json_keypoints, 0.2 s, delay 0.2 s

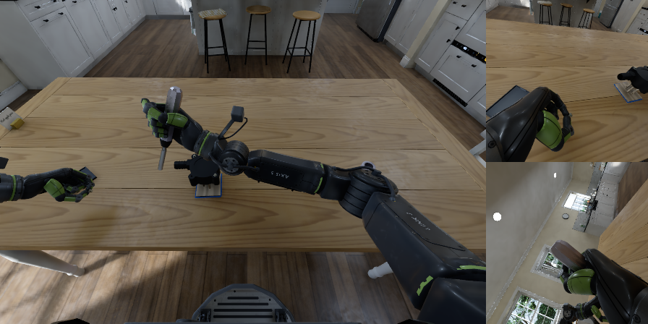R 430 220 326, -33 84 43, 93 38 -1, 0, tips 35 65 102, 20 40 66, 5 39 66, -9 34 62, -22 33 58. L 386 432 85, -12 -67 -74, -97 -7 22, 0, tips 18 -41 105, 19 -54 107, 7 -45 63, -11 -43 56, -22 -42 51. Base. Head 0 50. Camera 99 4 570, 64 0 -77, 0 -100 0
{"right": {"points": [470.5, 119.4, 275.0, 421.1, 216.5, 326.5, 439.6, 224.0, 326.2], "thumb": [34.8, 65.2, 101.9], "index": [20.4, 40.4, 65.9], "middle": [5.1, 39.1, 66.2], "ring": [-8.9, 33.7, 61.5], "little": [-22.3, 32.6, 58.4]}, "left": {"points": [400.2, 511.9, 173.1, 376.0, 431.2, 87.1, 395.5, 432.5, 82.7], "thumb": [18.4, -40.5, 105.1], "index": [19.0, -54.1, 106.8], "middle": [6.8, -44.6, 62.8], "ring": [-10.5, -42.5, 56.0], "little": [-21.8, -41.7, 51.1]}, "base": [0.0, 0.0, 0.000], "head": [0.000, 0.871]}

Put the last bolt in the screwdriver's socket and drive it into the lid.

{"right": {"points": [470.5, 119.3, 276.0, 421.0, 216.5, 326.9, 439.6, 224.0, 326.6], "thumb": [34.4, 67.4, 100.6], "index": [21.1, 45.4, 55.9], "middle": [5.1, 45.1, 55.2], "ring": [-10.9, 43.7, 54.5], "little": [-22.2, 40.8, 50.4]}, "left": {"points": [413.9, 435.5, 157.7, 372.0, 339.1, 99.1, 390.9, 336.4, 93.3], "thumb": [20.7, -57.9, 93.1], "index": [22.7, -37.1, 94.2], "middle": [6.8, -44.6, 62.7], "ring": [-9.9, -42.4, 55.7], "little": [-21.2, -41.3, 51.7]}, "base": [0.0, 0.1, 0.000]}
